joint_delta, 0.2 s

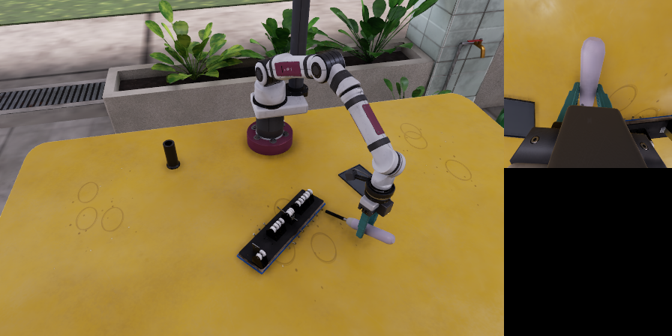R joints -19 58 66 -22 66 -26, 495 159 50, 2 -5 -100, 49 -87 5, 30. Camera 1053 -237 860, -73 11 -68, 18 98 -2

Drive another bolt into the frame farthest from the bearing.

R493487523509485480470
